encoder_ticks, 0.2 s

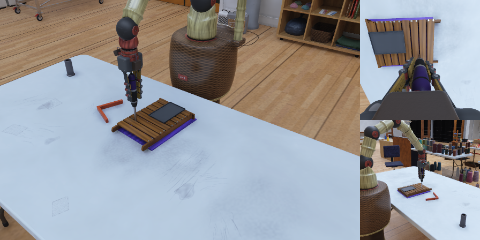R joints -6 22 33 82 2 41 -82, 639 65 169, 3 2 -100, 100 -7 3, 29. Torso joints 255. Base. Camera 1415 891 828, -65 -49 -58, -60 80 0
1985,2297,2429,2982,2065,2514,1120,29,255,0,0,2048

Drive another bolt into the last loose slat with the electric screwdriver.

1986,2286,2424,2986,2069,2528,1117,0,255,0,0,2048
